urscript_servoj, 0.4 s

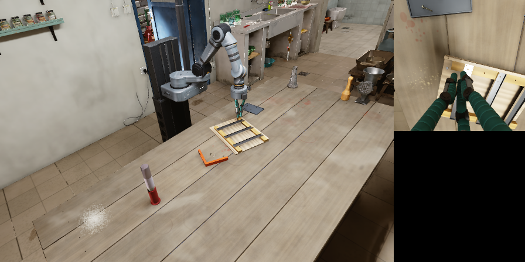R joints -38 29 28 131 -7 24 53, 463 133 821, 0 -1 -100, 77 64 0, 10. Torso joints 708. Base. Camera 1296 -894 1657, -64 51 -58, 67 73 -10
servoj([-0.6547, 0.5142, 0.4890, 2.2937, -0.1242, 0.4160, 0.9299])
rq_move(235)
set_torso([0.708])
set_base([0.000, 0.000, 0.0000])

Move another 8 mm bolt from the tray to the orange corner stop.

servoj([-0.8871, 0.5311, 0.5281, 2.2099, -0.1155, 0.4661, 1.4974])
